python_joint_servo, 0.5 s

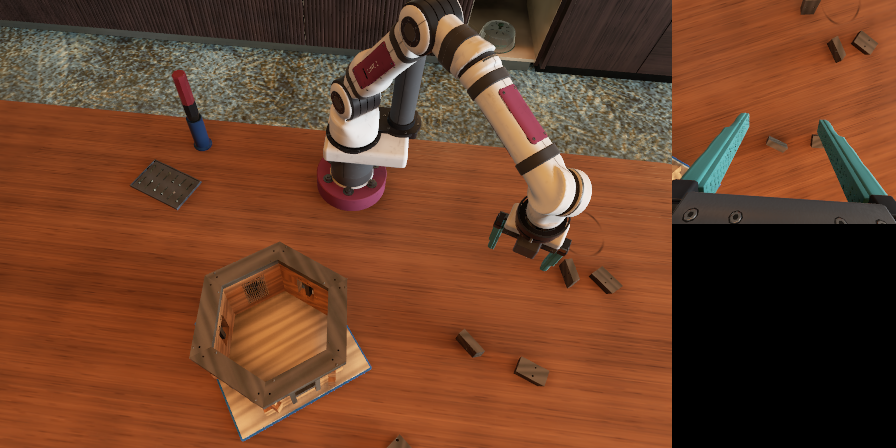R joints -40 27 84 -11 86 33, 288 313 233, -19 14 -97, 39 92 6, 80. Camera 707 46 936, -53 -6 -85, -12 99 0
arm.servo_j([-0.697, 0.476, 1.468, -0.194, 1.500, 0.571])
arm.gripper.move(0.080)

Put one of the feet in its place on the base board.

arm.servo_j([-0.830, 0.701, 1.365, 0.053, 1.275, 0.858])
